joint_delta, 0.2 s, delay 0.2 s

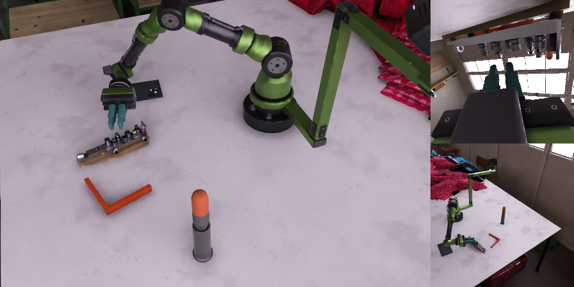R joints 22 60 -15 88 41 123 -10, 470 -46 77, 31 94 -15, -95 32 2, 15. Camera 510 875 858, -25 -67 -70, -93 35 -1

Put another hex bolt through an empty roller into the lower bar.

R452393374614535417551495
